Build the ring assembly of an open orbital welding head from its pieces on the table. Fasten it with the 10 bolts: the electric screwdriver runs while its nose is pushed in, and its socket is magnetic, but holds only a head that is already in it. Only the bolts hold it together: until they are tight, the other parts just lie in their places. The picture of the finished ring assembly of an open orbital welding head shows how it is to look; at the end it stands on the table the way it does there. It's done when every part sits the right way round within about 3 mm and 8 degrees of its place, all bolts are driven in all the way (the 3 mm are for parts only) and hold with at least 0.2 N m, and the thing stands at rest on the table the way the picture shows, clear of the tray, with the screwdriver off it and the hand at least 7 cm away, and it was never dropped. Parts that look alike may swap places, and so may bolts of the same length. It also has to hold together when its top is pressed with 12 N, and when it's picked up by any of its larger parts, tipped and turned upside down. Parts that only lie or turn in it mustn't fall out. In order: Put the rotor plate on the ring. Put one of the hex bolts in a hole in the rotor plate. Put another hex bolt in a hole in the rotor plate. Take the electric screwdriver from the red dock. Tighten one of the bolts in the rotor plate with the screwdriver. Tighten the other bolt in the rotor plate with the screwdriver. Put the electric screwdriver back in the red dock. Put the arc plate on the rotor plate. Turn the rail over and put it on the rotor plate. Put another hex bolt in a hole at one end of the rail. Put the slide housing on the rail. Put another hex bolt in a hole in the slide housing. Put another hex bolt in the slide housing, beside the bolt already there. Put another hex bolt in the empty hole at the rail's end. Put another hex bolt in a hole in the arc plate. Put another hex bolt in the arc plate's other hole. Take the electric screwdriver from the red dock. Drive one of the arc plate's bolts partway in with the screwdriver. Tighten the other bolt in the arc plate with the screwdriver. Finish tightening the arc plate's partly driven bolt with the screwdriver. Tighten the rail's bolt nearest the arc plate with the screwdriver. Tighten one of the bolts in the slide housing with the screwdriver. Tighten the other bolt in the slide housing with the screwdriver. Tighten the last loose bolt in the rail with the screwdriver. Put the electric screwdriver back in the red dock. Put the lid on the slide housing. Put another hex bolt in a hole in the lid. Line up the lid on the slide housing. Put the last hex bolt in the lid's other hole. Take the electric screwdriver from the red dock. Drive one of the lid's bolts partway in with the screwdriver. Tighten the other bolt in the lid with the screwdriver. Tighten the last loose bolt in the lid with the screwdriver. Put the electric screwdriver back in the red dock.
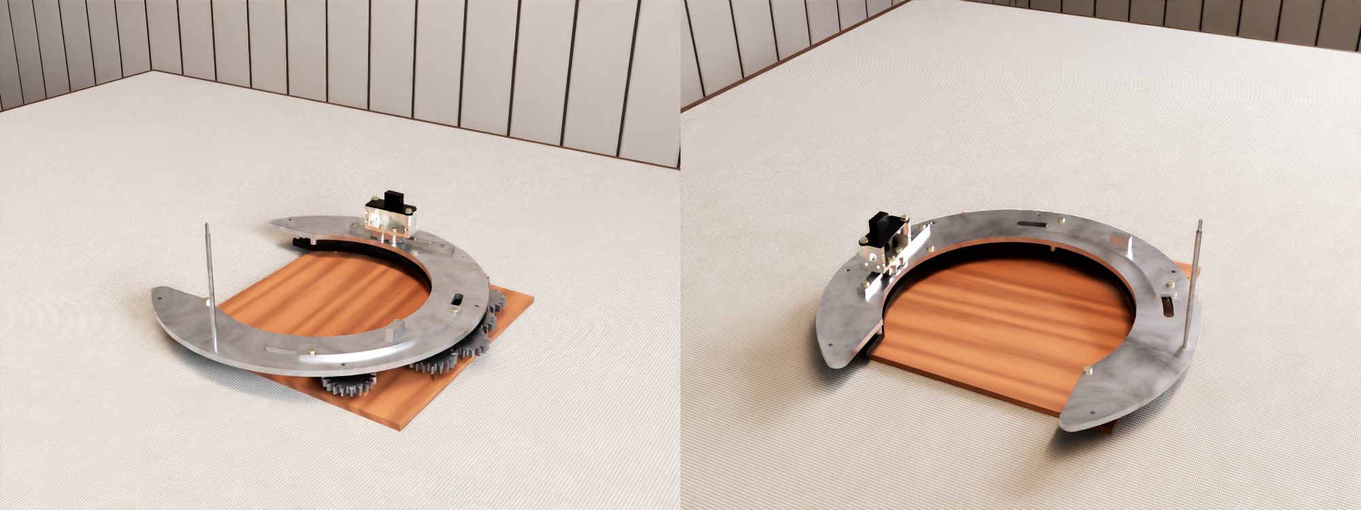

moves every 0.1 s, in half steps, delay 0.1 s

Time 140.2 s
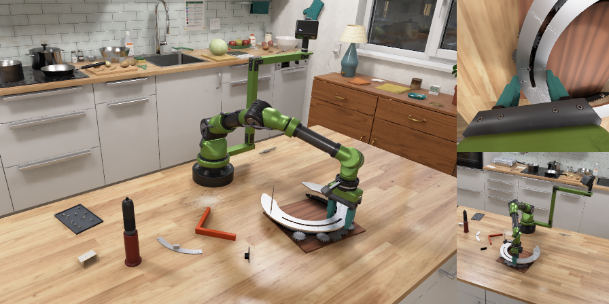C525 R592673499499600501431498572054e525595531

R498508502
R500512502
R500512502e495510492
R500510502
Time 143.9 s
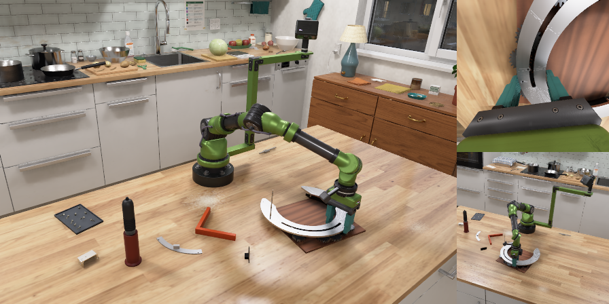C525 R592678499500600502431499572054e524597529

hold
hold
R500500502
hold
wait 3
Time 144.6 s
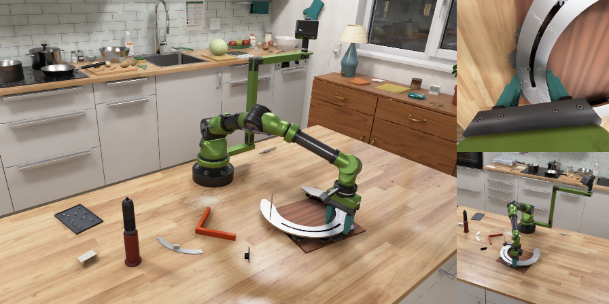C525 R592678499500600502430498572054e524598529

hold
hold
hold
hold
hold
hold
hold
hold
hold
hold
hold
hold
hold
hold
hold
hold
hold
hold
hold
hold
hold
hold
hold
R498498500
R498496500
hold
hold
hold
hold
R500498502
hold
hold
R498498502
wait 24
R500500502500500500514
R500500502500500500510
hold
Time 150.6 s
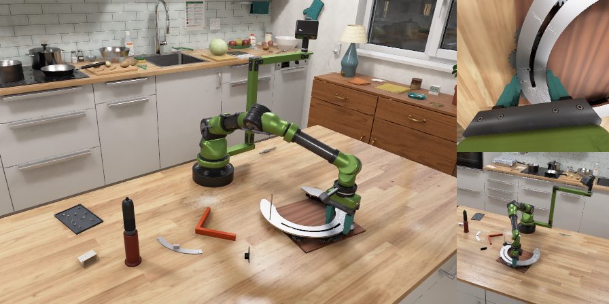C525 R592678500500600502431499572054e524597529

hold
hold
hold
hold
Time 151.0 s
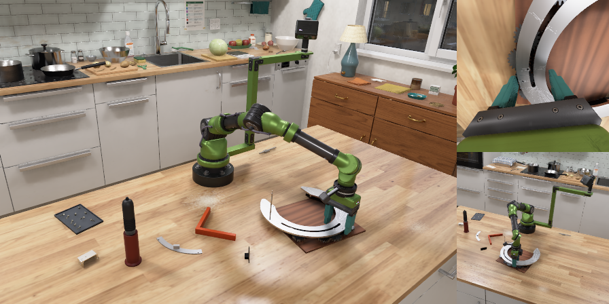C525 R592678500500600502431498572064e524597529

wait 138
R500494500
R500480500
R494460500500506498500
R486442501502518496500
R478430502504528494500
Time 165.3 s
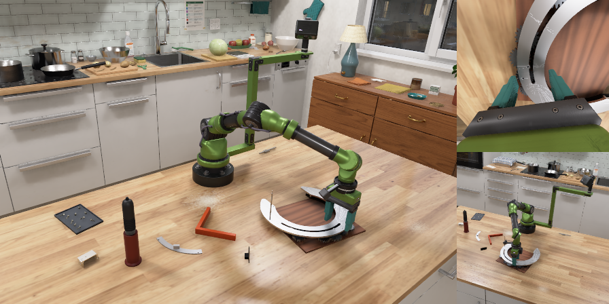C525 R592674500501600502432499573064e523595529

R472424502507538492500
R464424501507542492460
R456426501507544490460
R448436498505544488460
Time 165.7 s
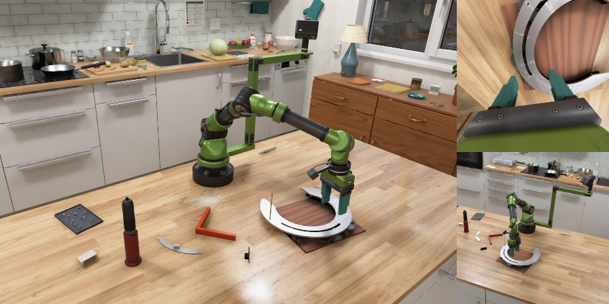C525 R586657500507600505454499589064e514584533

R438448495503542490500
R426460492503540490460
R420466494503540490472e425456538
R416474494503538490500
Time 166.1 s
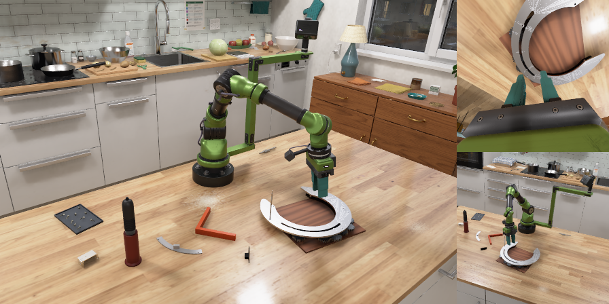C525 R572645499517598503485500599025e498571539

R412480491501534492500
R411486489501534492500
R409490489501532492500e471464568
R405494487498530494500e492464576
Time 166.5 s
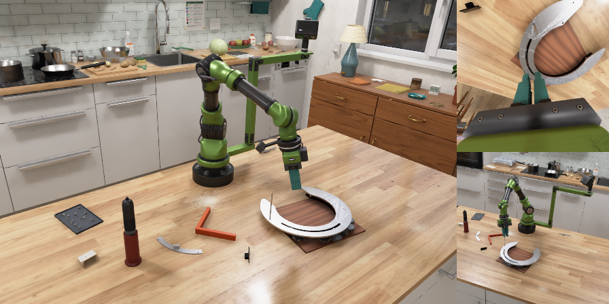C525 R552641498525597497514499599011e484563551

R403496486498530494500e504470573
R403498488498530494500e509478565
R403500488496528494500
R405500489496528494500e511488543
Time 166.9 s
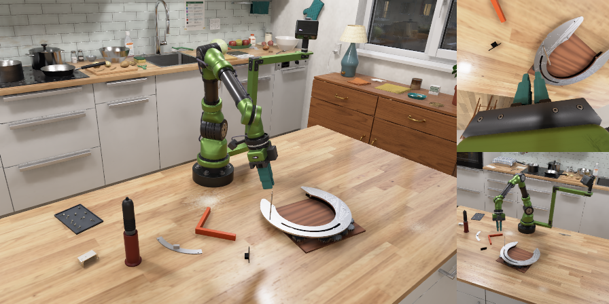C525 R531640495528595490536499593011e485556567

R404502491496530494500
R406500493496530494500
R402500496496530494500e504496524
R404500499496528496500
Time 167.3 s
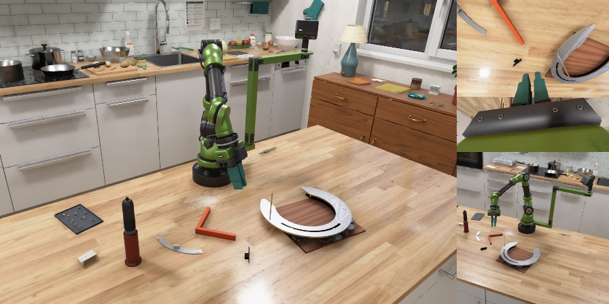C525 R509640493530593480557499582011e486554575

R406498499494528496500
R402498500494532496500
R405500505494530496500
R405500505494530496500
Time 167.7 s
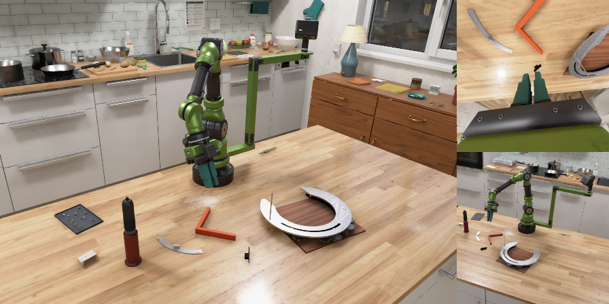C525 R488639494529591470574499568011e486553579

R403500507494530496500
R401500508494530498500
R403502513494530498500
R405502515492530497500
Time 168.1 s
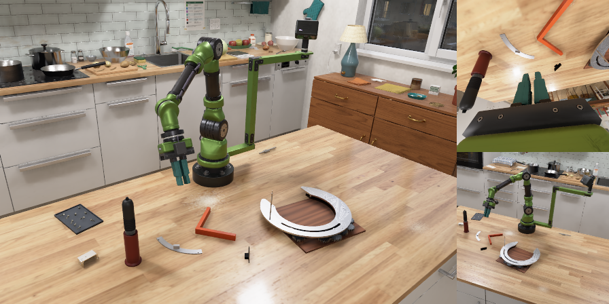C525 R466639495523588460587499549011e484553580

R404500517492530497500
R406500517494532498500e497502488
R408500517494532500500
R404502519492532499500
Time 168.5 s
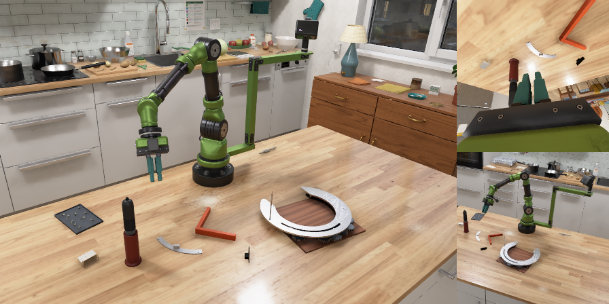C525 R446640499515586451596499528011e482553579

R404506523492532499500e490504477
R406508523492534501500
R408512521490534501500e489508467
R408516521490536501500
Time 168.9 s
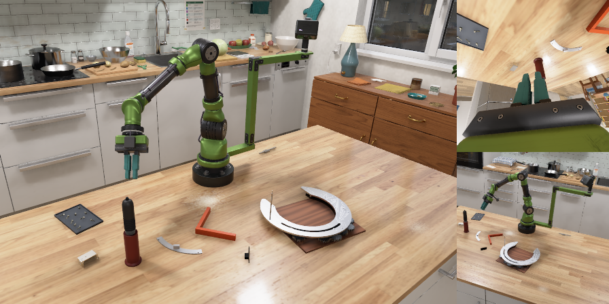C525 R425641504502582443600500503011e479555574

R412520519492538501500e485514455
R414528519490540501500e484520447
R421536512490540503500e483524440
R427546510490542505500
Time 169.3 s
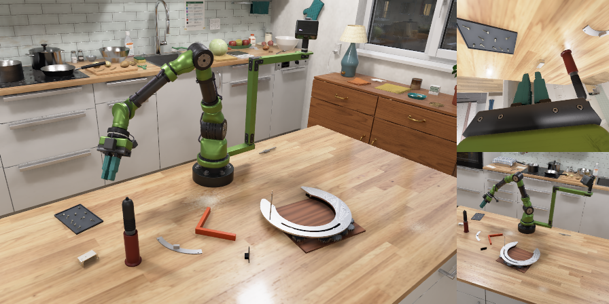C525 R405645508485578439597499475011e476558564

R439556507490542505500e485534437
R451566506492542505500e492544423
R462572503491542507500
R470572504491540507500
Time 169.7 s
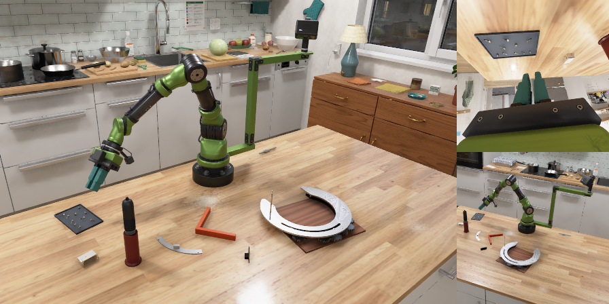C525 R391657510463572442584500445011e472566549

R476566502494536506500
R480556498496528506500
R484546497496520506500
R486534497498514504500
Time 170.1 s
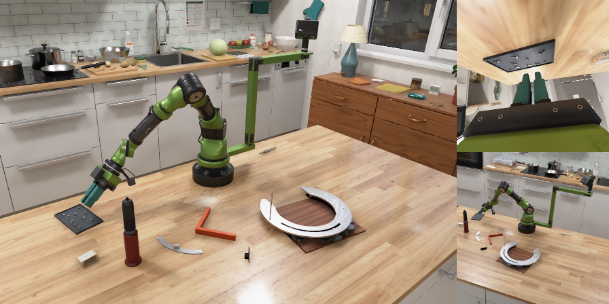C525 R385671511445567451566500425011e472578534

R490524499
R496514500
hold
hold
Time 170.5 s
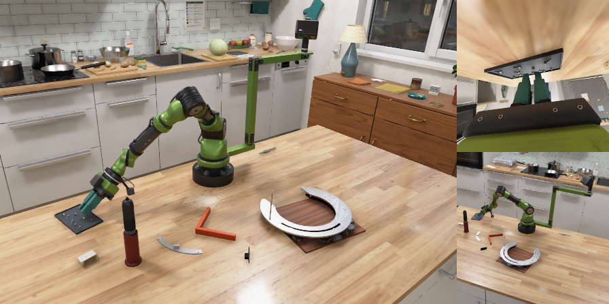C525 R383677511440566454562501421011e472585528

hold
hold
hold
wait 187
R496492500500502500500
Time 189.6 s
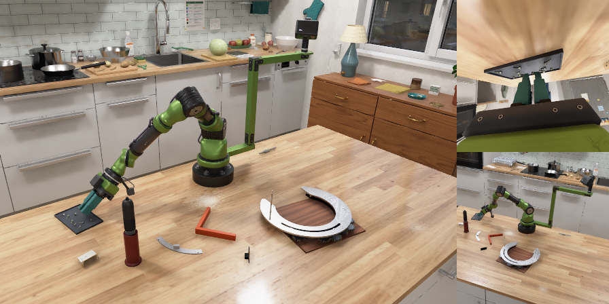C525 R383677511441566454562501421011e472585528

R492480501
R473474506498508500500
R449476510498518500500
R437488513500522500500e469502508
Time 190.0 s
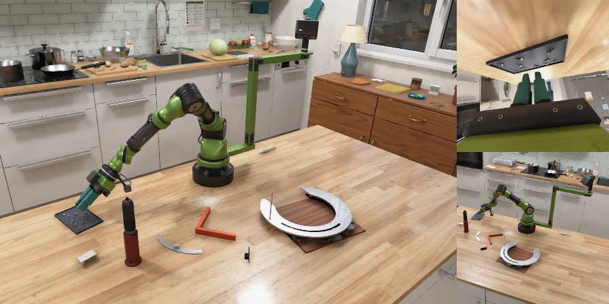C525 R378673512438566457558500418011e471583530

R437502513500522500500
R451516510500518500500e475530486
R468524504500510500500e488540475
R480522500500504500500
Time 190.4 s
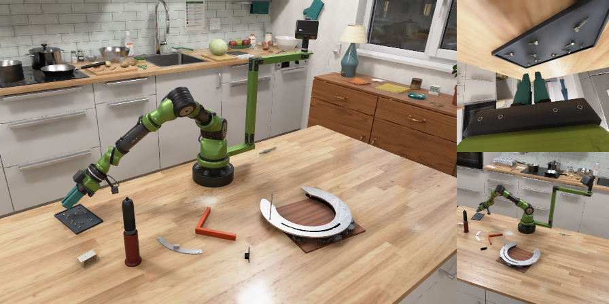C525 R366674514433566466545500411011e465586530

R490516497500502500500
R498510498
hold
hold
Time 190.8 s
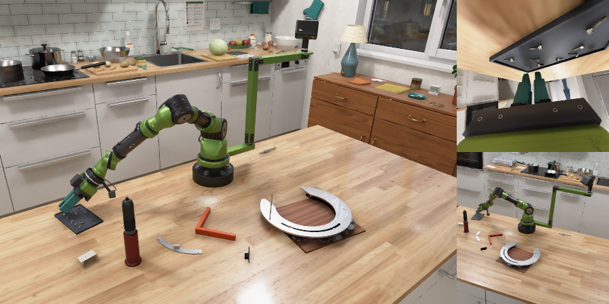C525 R364677514432566467544500410011e463591527

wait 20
R496506500
R494510500500502500500
R494514498500504500500
R494514498500504500500
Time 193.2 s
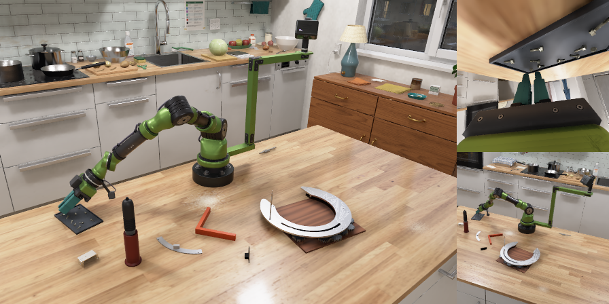C525 R364679514432566467543500410011e463592526

R494512500500504500500e503518488
hold
R500502498
hold
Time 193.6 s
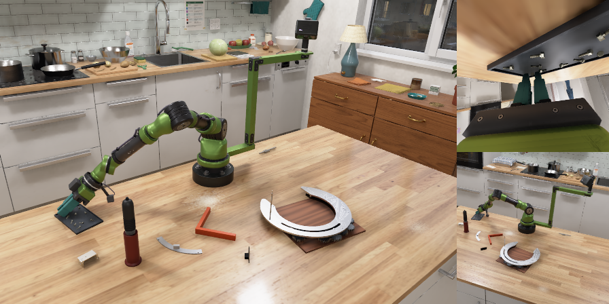C525 R363681514431566469541500409011e463596524

R500500500500500500489
hold
hold
hold
hold
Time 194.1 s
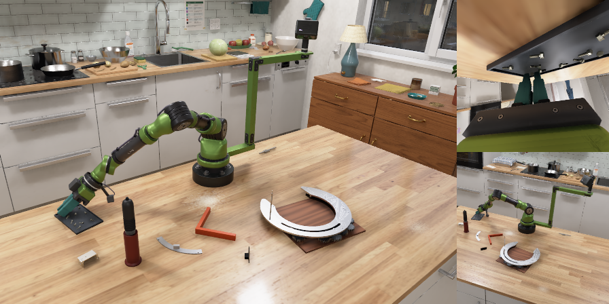C525 R363681514431566469541500409007e463596524

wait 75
R502498500
R506486502
R512472505500496498500
R521452508502488494500
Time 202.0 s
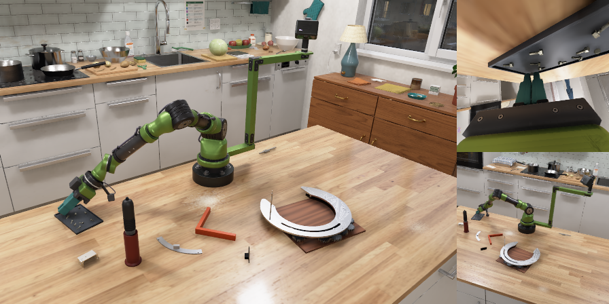C525 R364679514431566469541500409006e464594525

R529438508507480490500e504422554
R534434505509472485500
R536432503511466483500
R546434502513464485500e513436565
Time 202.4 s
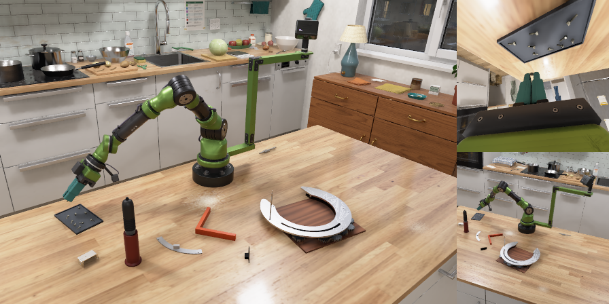C525 R370665515444573462556500417006e464579536

R558442497515464485500
R571456491515464485500
R581468486515466487500
R588478481515470489500
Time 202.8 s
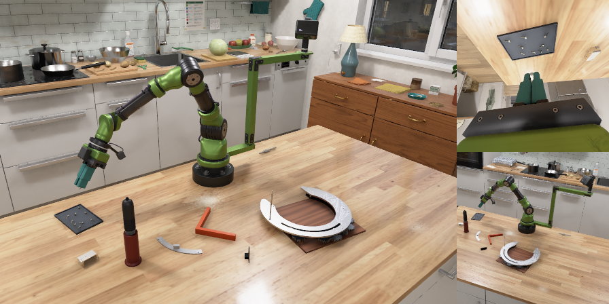C525 R384654514463582457577501436006e469567548

R590484479515472491500
R592490479515474491500
R592494479515474493500
R594494477512476495500
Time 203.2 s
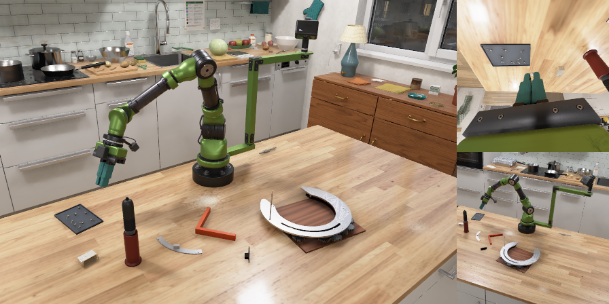C525 R404651509477589460588502453006e479562554

R596494477512476495500
R594496477512478495500e538490521
R594498475512478495500
R596500477512478497500
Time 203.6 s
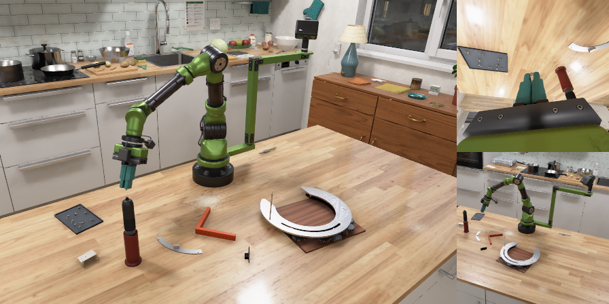C525 R425649504487593466595502470006e488558560

R596502479512478497500
R596502483512478497500
R597504485512478497500
R597502489514476499500
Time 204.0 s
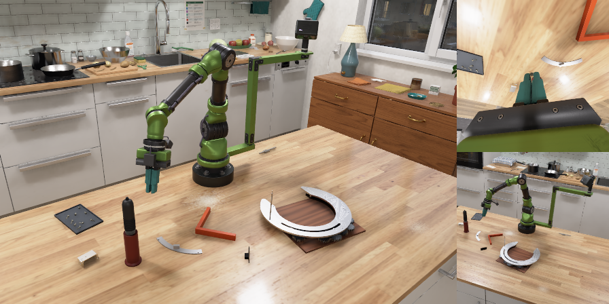C525 R446650499494596473599503487006e494557565

R597500491514476499500e527500512
R596500497514474501500
R598500504514474501500
R596500509514474501500
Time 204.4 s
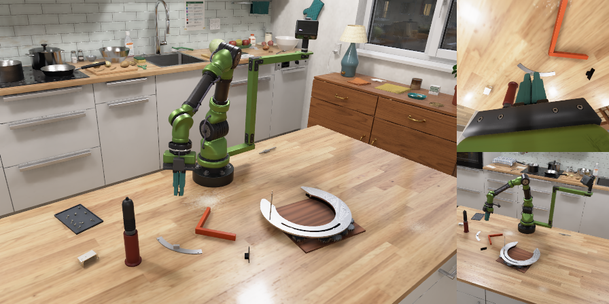C525 R468650498497598483600504506006e500556568

R591500513516474503500
R591498519516472503500
R590498527516472503500
R588496533516472505500
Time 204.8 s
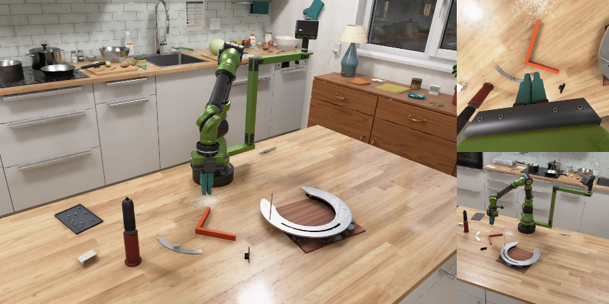C525 R488649501497600494596504527006e503556572

R587496537515470507500e519500517
R585500541513470507500
R583504543513470509500
R581506544515470509500
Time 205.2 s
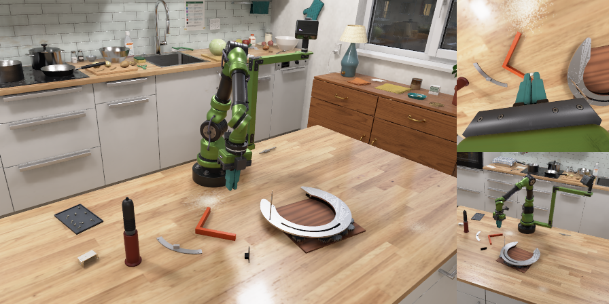C525 R507649509492600503587506549006e506556576

R577508542515468511500
R577512540515466513500
R577518538513464515500
R574526534513462515500
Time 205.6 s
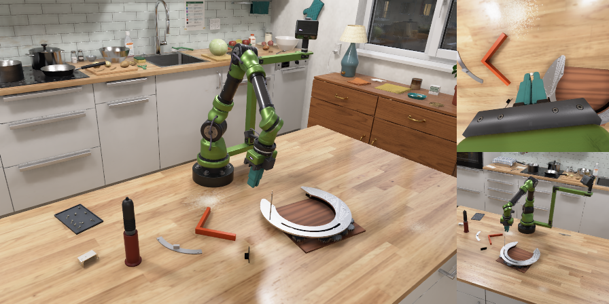C525 R525651518480597511571507570006e513558577

R566532527513460517500e570534499
R555542518511460519500
R543550509508460521500
R534550505507464519500
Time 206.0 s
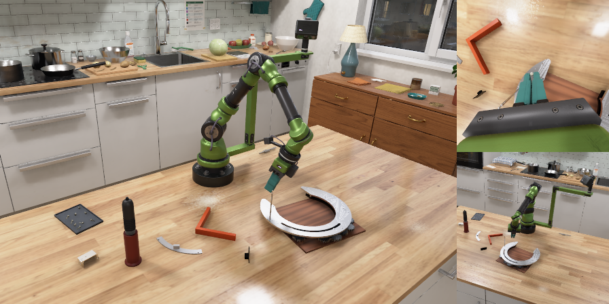C525 R539659523462592511546508589006e528565577

R528548504505470514500
R522544502503478510500
R516540501501484508500
R510530501
